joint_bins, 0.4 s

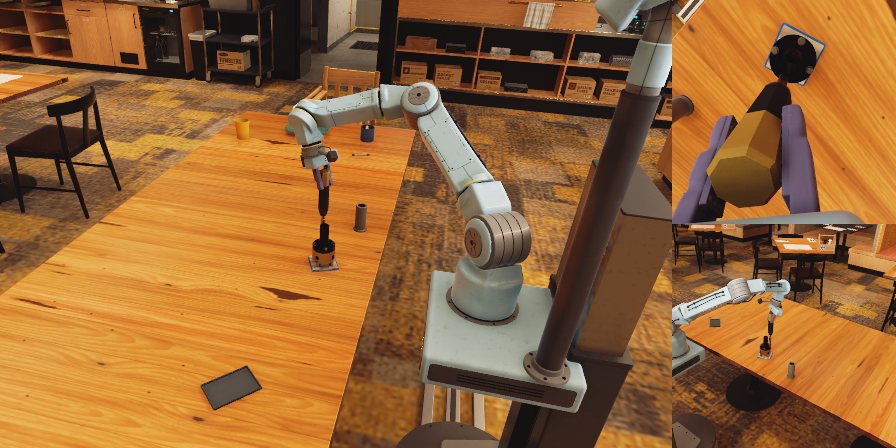R joints 60 59 60 76 -77 110 -7, 527 -284 264, -31 16 -94, 47 88 0, 30. Torso joints 576. Base. Camera 219 992 881, 17 -85 -49, -97 -22 4

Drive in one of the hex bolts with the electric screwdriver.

128 131 127 129 128 124 131 72 128 128 128 128
